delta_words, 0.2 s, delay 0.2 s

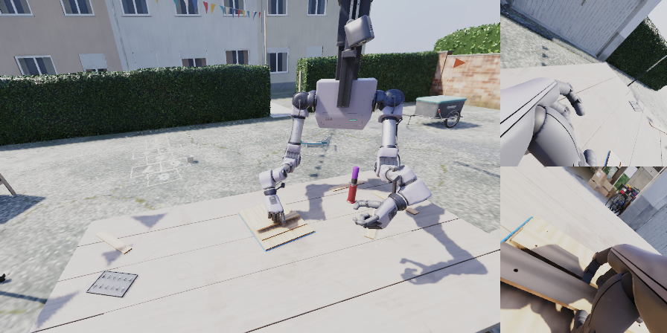R 103 716 910, 0 100 -6, 25 -5 -97, 19, tips 14 24 108, 23 70 109, 5 45 62, -12 43 56, -28 40 51. L 344 505 668, -83 35 43, 37 -23 90, 30, tips 15 -15 109, 24 -77 109, 5 -44 74, -11 -40 66, -27 -38 60. Base. Camera 734, -2 41 91, 100 5 0

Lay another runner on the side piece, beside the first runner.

R down 7 cw 1 close 15t502511497i499491496m500500501r500500501l500500501 L open 1t500499500i500500500m500500500r500500499l500500500 B500500500
